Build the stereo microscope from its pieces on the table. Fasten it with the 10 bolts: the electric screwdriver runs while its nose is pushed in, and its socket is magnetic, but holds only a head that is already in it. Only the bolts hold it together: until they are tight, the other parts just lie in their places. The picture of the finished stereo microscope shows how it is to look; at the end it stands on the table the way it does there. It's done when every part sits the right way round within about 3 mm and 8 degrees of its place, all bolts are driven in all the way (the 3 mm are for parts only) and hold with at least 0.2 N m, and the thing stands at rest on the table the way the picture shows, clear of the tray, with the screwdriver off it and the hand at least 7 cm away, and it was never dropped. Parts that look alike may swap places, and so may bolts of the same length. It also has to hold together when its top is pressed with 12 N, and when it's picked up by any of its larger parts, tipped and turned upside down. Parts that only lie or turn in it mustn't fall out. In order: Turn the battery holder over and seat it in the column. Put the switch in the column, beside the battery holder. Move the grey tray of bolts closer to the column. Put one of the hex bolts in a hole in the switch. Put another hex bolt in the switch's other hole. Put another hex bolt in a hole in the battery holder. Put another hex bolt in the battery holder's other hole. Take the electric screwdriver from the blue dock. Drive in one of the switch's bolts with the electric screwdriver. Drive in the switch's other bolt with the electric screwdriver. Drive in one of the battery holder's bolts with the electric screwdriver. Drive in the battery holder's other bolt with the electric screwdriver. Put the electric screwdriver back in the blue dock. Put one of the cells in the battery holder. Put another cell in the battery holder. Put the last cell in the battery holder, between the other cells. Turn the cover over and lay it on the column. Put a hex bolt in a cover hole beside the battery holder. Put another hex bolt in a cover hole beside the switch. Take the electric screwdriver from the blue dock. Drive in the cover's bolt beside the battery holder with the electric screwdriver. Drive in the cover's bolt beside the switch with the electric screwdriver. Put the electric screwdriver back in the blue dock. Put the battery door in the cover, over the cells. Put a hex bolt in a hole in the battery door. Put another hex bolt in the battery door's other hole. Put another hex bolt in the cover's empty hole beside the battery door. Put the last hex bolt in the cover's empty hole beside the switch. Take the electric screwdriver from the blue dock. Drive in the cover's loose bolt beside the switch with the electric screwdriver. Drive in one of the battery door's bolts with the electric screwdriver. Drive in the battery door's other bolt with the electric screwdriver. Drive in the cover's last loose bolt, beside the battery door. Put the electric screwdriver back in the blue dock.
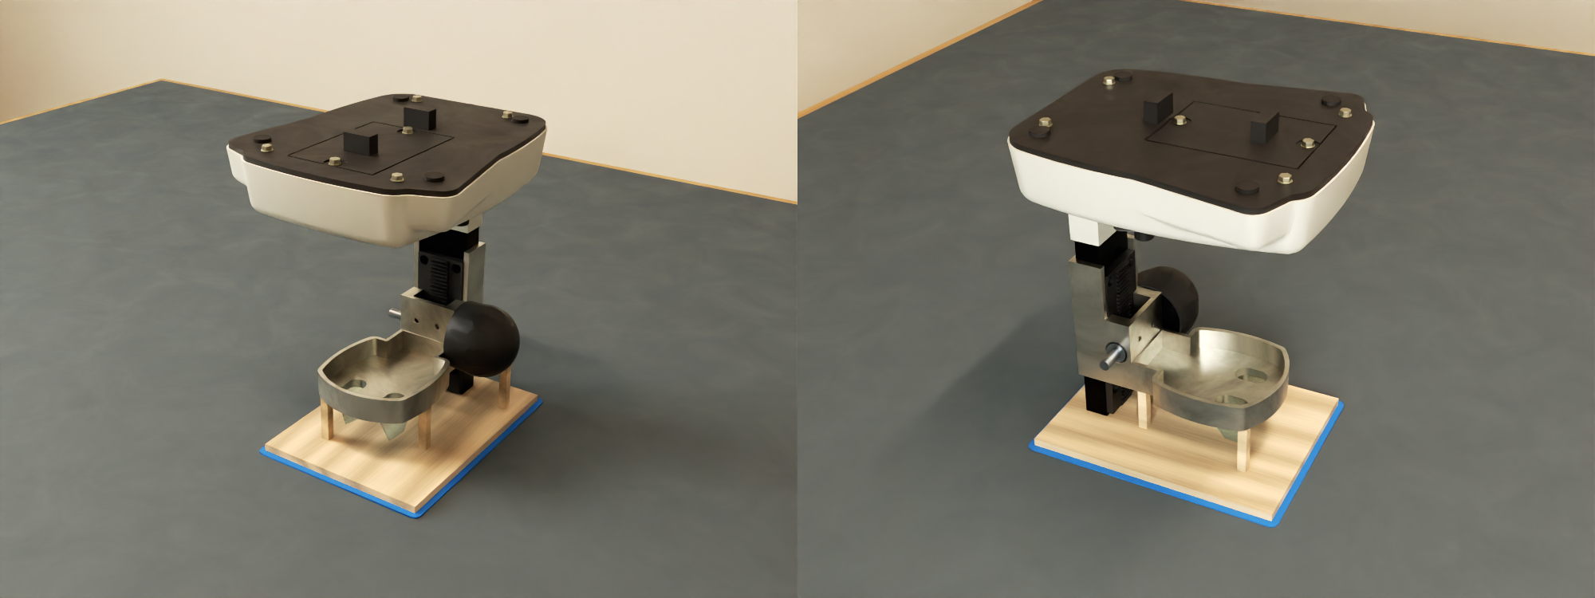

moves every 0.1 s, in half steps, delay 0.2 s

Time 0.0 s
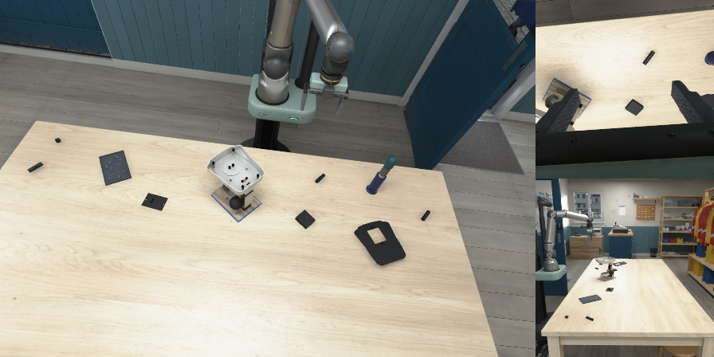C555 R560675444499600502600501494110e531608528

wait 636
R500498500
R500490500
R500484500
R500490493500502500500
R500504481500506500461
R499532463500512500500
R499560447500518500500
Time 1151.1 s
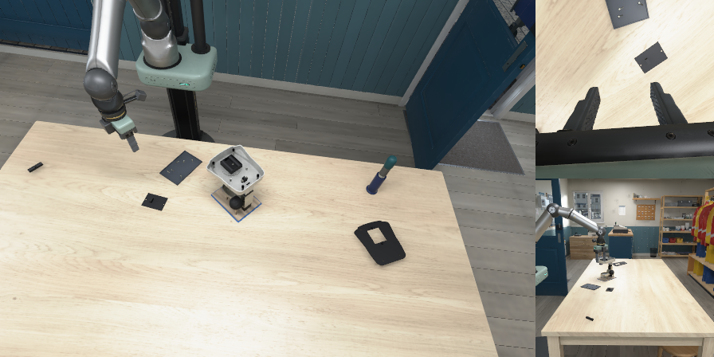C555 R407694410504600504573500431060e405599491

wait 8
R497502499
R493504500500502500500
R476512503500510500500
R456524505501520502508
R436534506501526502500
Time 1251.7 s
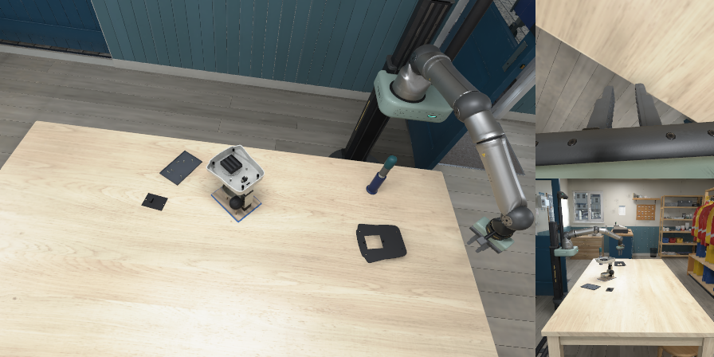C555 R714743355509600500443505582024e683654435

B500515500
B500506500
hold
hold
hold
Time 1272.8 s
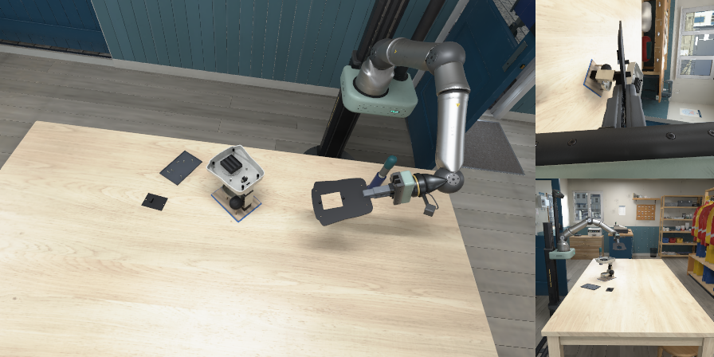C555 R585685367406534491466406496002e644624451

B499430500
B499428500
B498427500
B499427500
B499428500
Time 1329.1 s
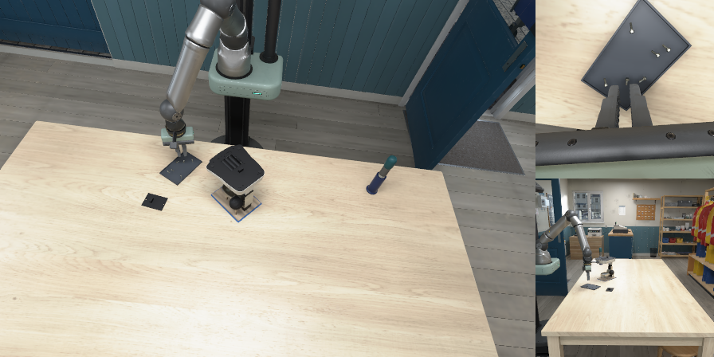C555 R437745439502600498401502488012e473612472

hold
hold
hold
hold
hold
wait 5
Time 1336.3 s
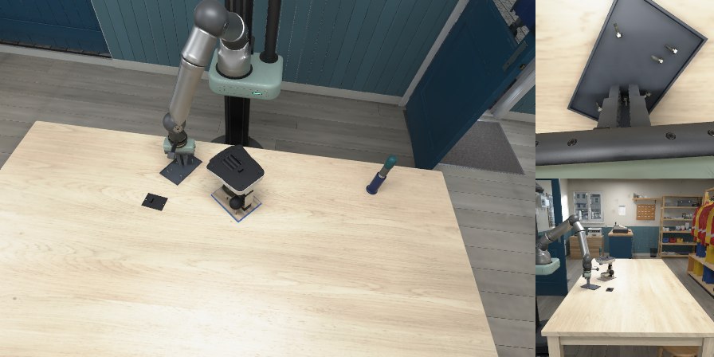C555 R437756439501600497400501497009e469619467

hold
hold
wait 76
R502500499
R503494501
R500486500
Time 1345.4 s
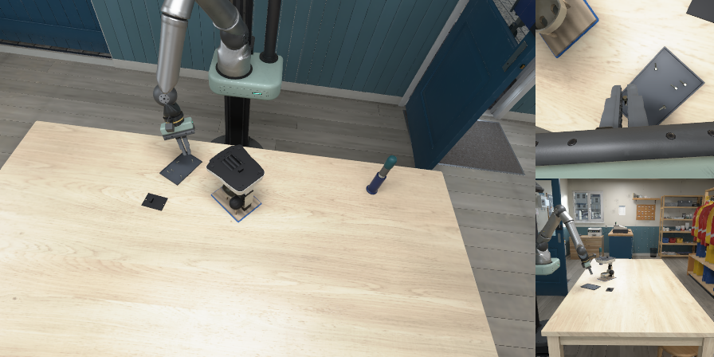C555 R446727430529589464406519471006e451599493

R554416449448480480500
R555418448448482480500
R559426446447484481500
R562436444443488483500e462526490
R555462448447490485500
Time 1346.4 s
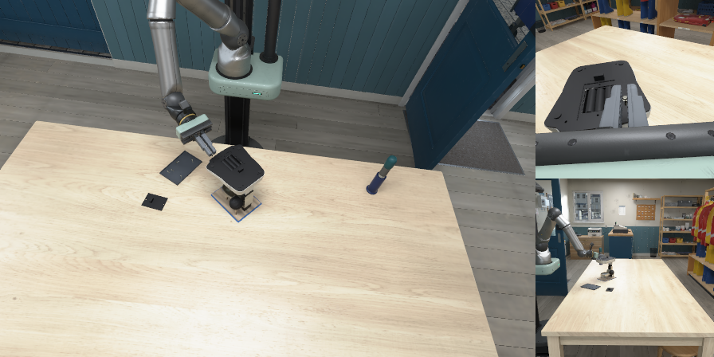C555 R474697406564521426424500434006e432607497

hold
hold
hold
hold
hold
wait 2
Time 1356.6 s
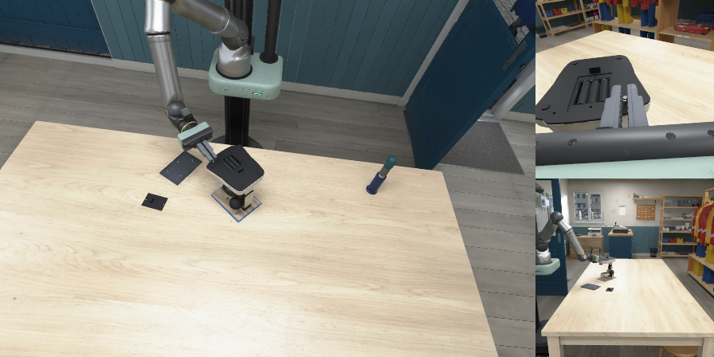C555 R474703405565517426425498434006e429614493

R500502500
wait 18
R500502500500500500515
R500502500500500500509
hold
hold
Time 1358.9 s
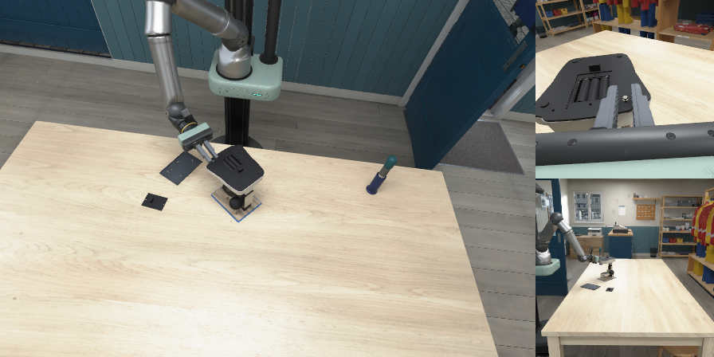C555 R474704405565517426425498434015e428615493

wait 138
R500498500
R500492500
R500484500
R498474501498498508500
R497468502496496521497
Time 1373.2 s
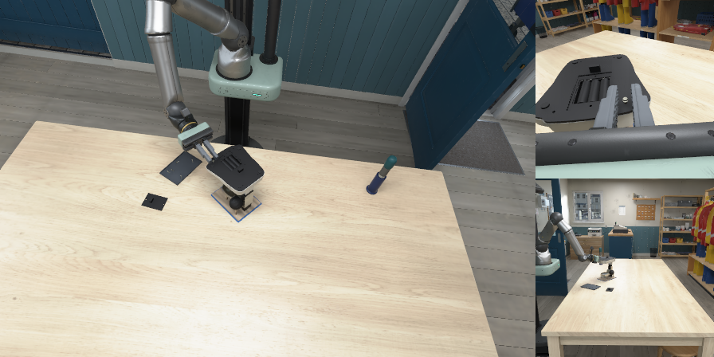C555 R474702405565517426425498434015e429613494

R488472507492490537507
R474480511488484554514
R463496515487480564500
R458518520489474567486
R454534520489470567500
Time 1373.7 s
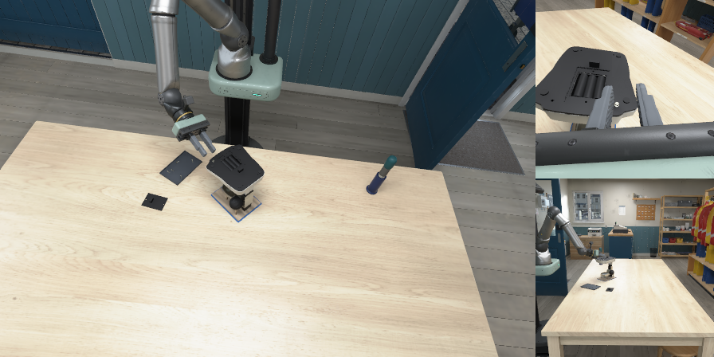C555 R470696407563533430437469429026e437603499

R454542520489468564500
R458546520490464562500
R463548520494460560500
R465550519494458557500
R466552518495456554500
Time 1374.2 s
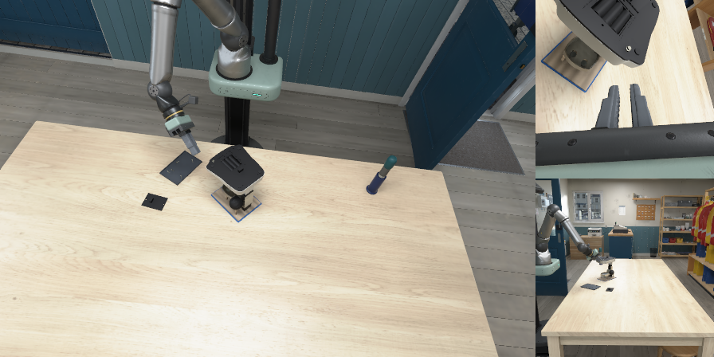C555 R458706413553562443492437423012e443599501

R466552518498454552500
R466550518500452551500
R466552518503448547500
R468554517506444545500
R470554516508442544500
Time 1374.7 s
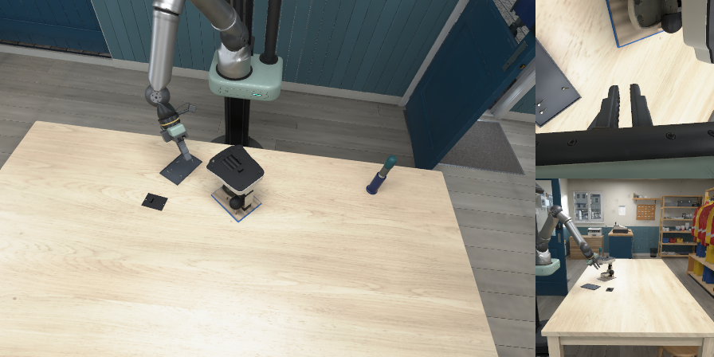C555 R447722419536586464561449440012e446602494

R471556517508440542500
R473556516512438539500
R475558517515436537500
R479556515517434532500
R481554511519438528500
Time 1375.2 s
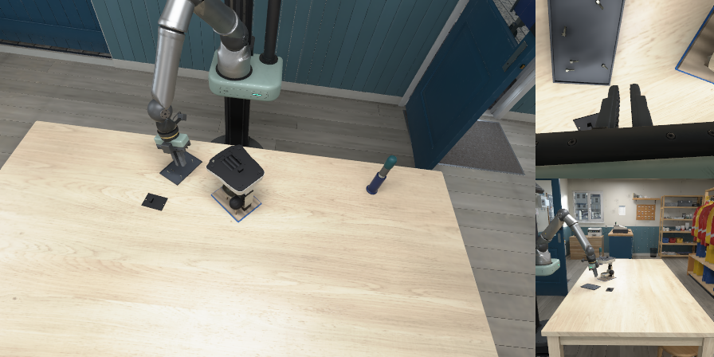C555 R439736423516598485596481481012e451607485

R488544507518450522500
R496530505513466513500
R495516503507482508500
hold
hold
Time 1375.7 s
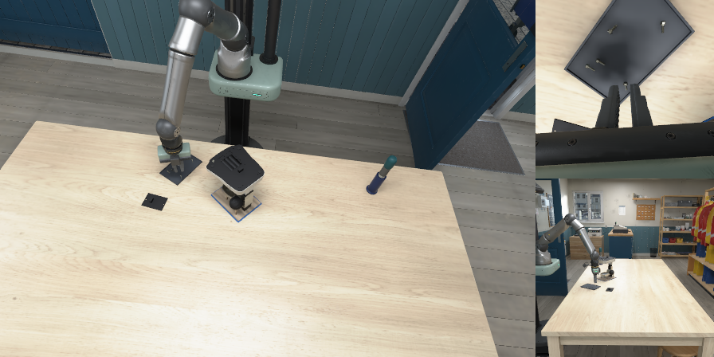C555 R435747425499600503597500526012e458616473

R501500502
hold
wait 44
R500502500
R500506500500498500503
R500518500
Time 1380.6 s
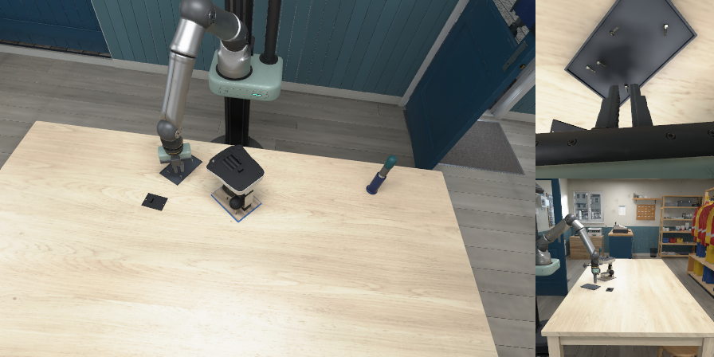C555 R435748425498600504596501527012e459617472

R501528502500496500495
R501532502
R501528502500498500500
R502520499500498500500
R502512499
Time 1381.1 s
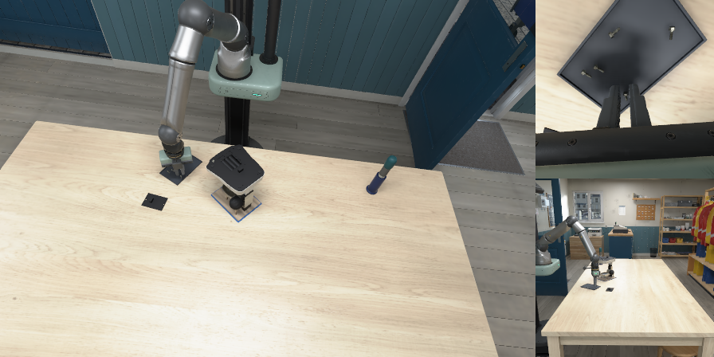C555 R435755425498600504596500529010e457621469

R500506500
hold
R500502500
R500502500500500500490
hold
hold
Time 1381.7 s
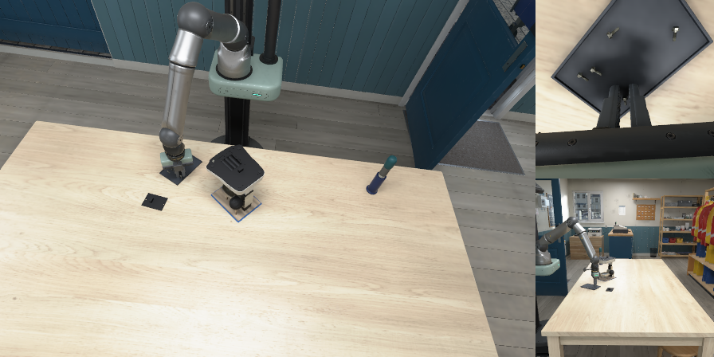C555 R436756425498600504595500530010e457623469

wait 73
R500500500
R498494501
R498486501
R500472500
R502460499
R502440499498498501500
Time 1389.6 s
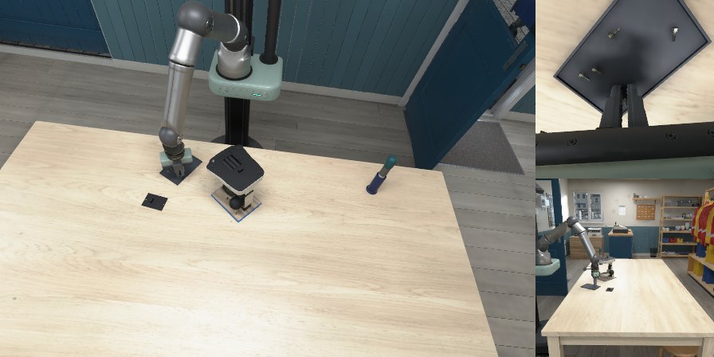C555 R435754425498600504595500530006e458620470

R502420499499496503500
R507410496495486508500
R513408490491474512500
R522410487489466521500
R535414481486458527500
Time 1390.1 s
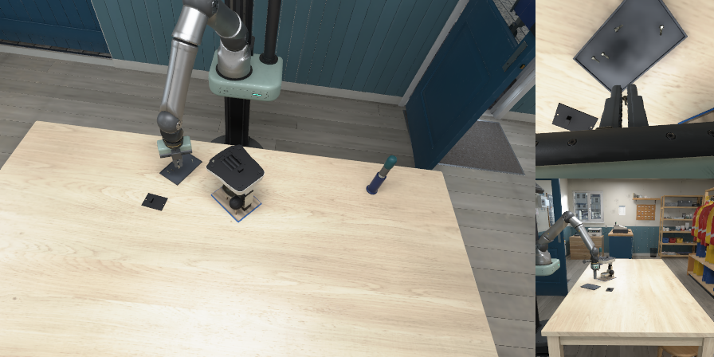C555 R436737424495600501594504535006e462609478

R547418477487454529500
R553422475489456532500
R559426474490456534500
R564430474493456535500
R564434471496458537500
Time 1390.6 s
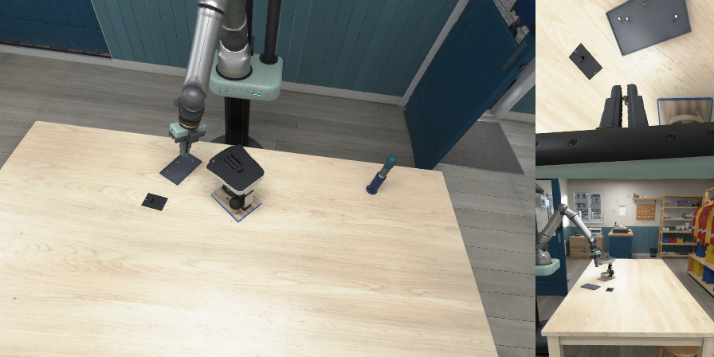C555 R446713419474595483569530565006e479595493

R567436472497460539500
R571436471497460541500
R573436470498460543500
R577440468502464546500
R580444466504466546500
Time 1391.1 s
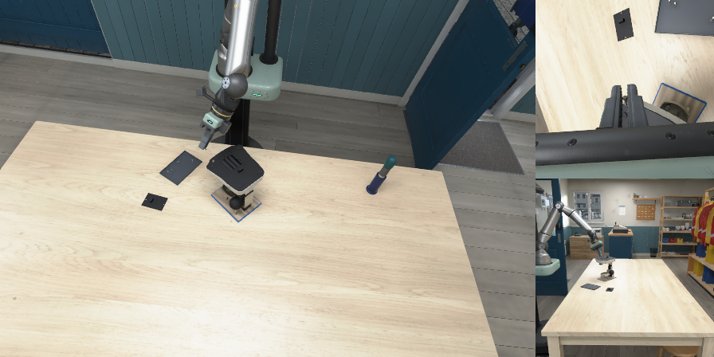C555 R465694411453581464523550583006e497590504

R583454464505468548500
R586464465506468550500
R589478466508470553500
R587496467511474554500
R579522469511478554500
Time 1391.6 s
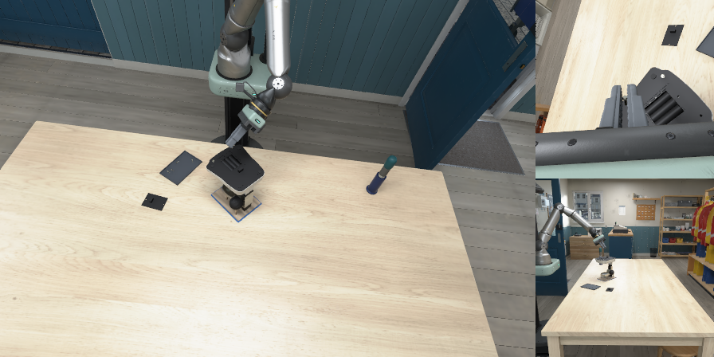C555 R488679402437557448472546584006e511593505

R565548476510480552500
R545566482511482549500e582582470
R523574488512486547500
R510566494508490537500
R503552498506496522500
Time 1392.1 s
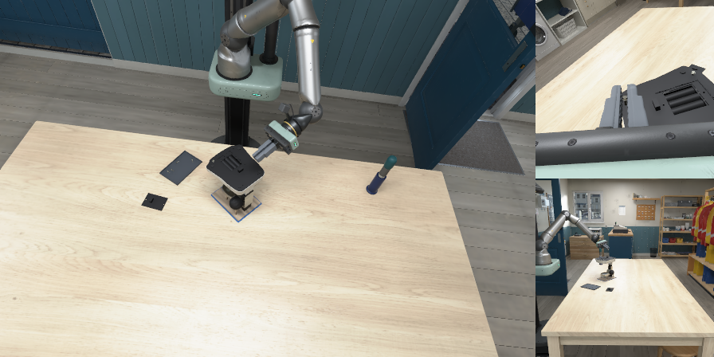C555 R508687395427528438439513578006e533611497

R501534502503498510500
R501520502
hold
R502502499
hold
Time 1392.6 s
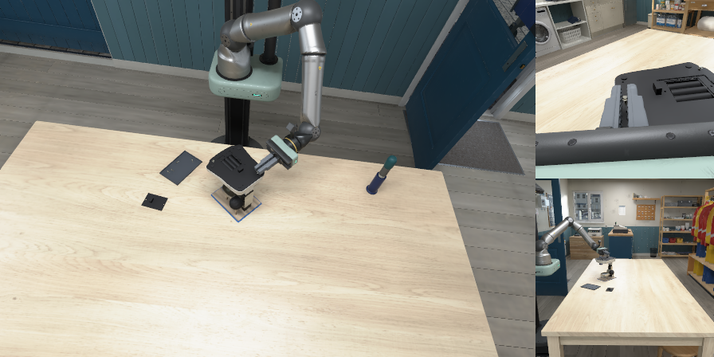C555 R510700394426517435434497575006e542624493

hold
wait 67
R500502500
R499504503
R500506504
R502506503
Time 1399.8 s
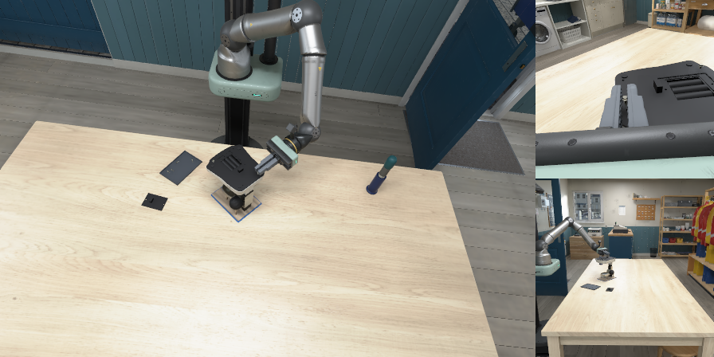C555 R510700394426517435434497575006e542624493

hold
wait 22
R500502500
R500506500
R500510500
R500512500e498514501
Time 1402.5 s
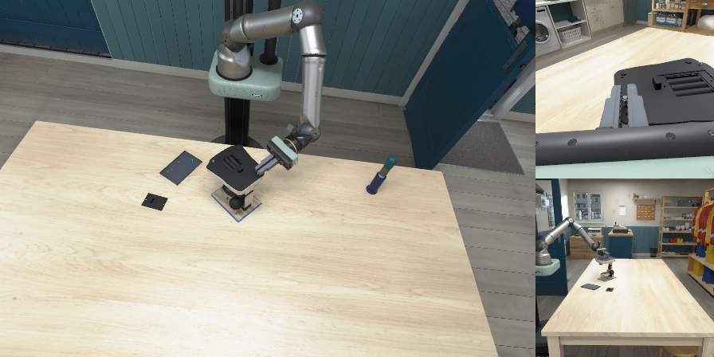C555 R510701395426517435434497575006e542624493

R500508500
hold
hold
hold
hold
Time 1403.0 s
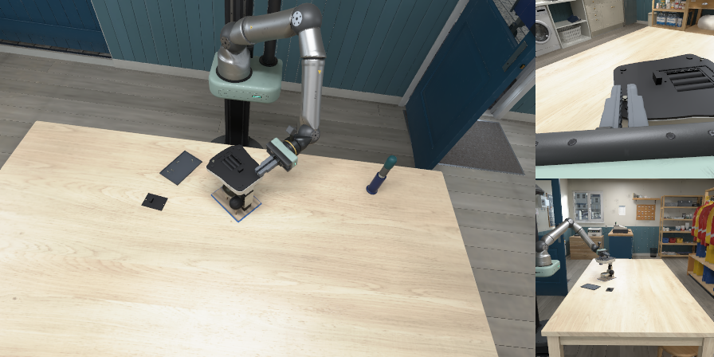C555 R510703395426517435434497575006e542626493

hold
hold
hold
hold
hold
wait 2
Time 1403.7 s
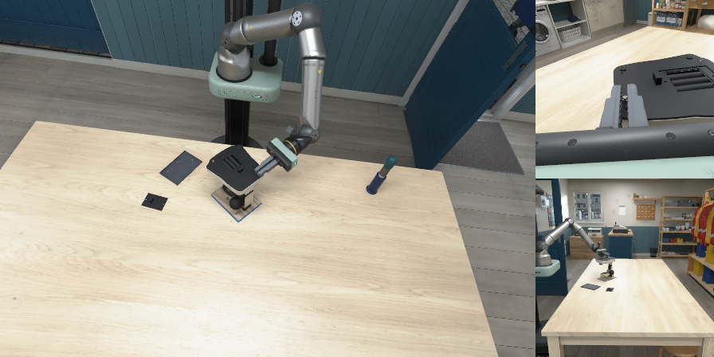C555 R510703395426517435434497575006e542626493

hold
hold
hold
hold
hold
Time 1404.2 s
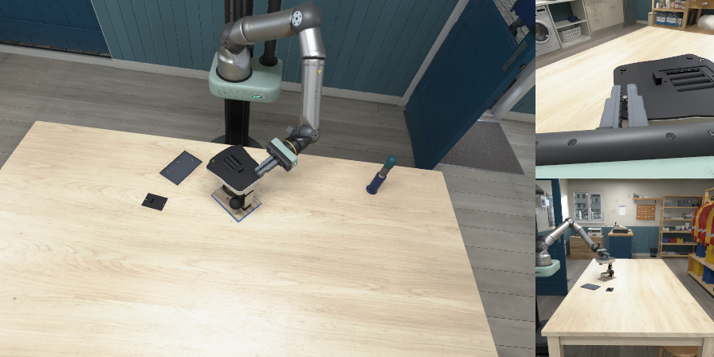C555 R510703395426517435434497575006e542626493

hold
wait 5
R500500500500500500514
R500500500500500500509
hold
hold
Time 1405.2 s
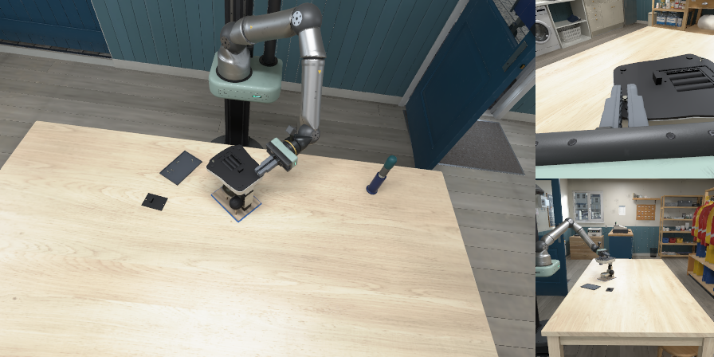C555 R510703395426517435434497575008e542626493

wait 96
R500498500
R500492500
R500484500
R500478500
R500474500
